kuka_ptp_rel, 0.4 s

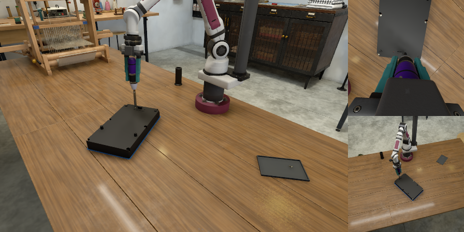R joints 32 18 109 -2 57 -89, 346 -166 185, 16 10 -98, 55 -83 0, 35. Camera 803 615 538, -57 -64 -52, -75 66 1

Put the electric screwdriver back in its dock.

PTP_REL {A1 -0.02, A2 -1.22, A3 -1.45, A4 -1.43, A5 3.14, A6 -0.21}
GRIP(0.0)
